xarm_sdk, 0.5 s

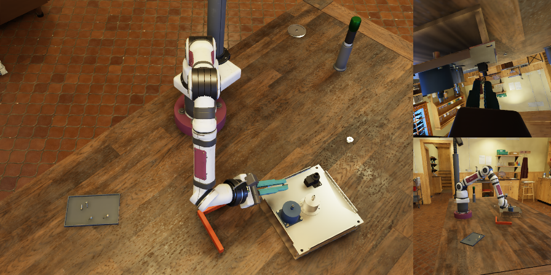R 385 -64 861, 35 87 -35, -82 46 33, 6. Camera 673 -657 1880, -42 44 -79, 70 71 2
arm.set_servo_cartesian([384.9, -64.3, 861.3, 136.8, 61.6, -158.9])
arm.set_gripper_position(65)

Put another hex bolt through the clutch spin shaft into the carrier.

arm.set_servo_cartesian([429.0, -38.9, 892.6, 141.6, 24.3, -142.5])
arm.set_gripper_position(42)
